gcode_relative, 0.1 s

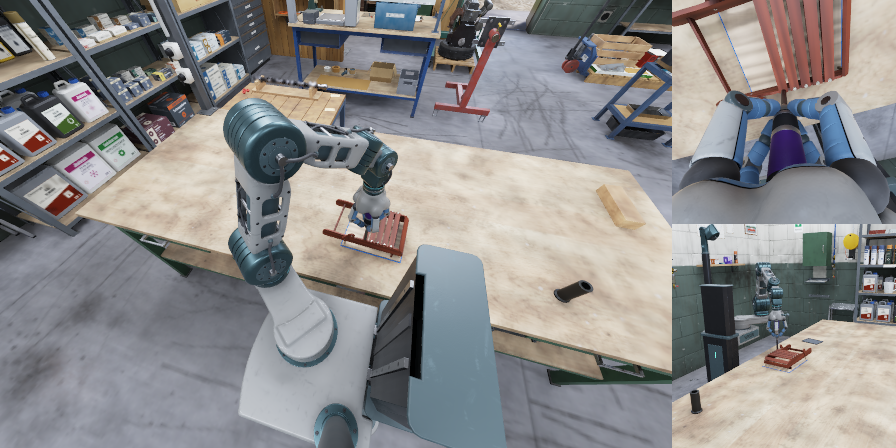R -30 -363 172, -2 -1 -100, -46 89 1, 21, tips 0 -20 156, 19 0 156, 0 20 156, -19 0 155. Base. Head -75 54. Camera -41 92 773, 15 -57 -81, -97 -26 0

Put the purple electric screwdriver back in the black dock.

G91 G1 X0.1 Y0.0 Z2.7 A0.0 B0.0 C0.0 S5.7
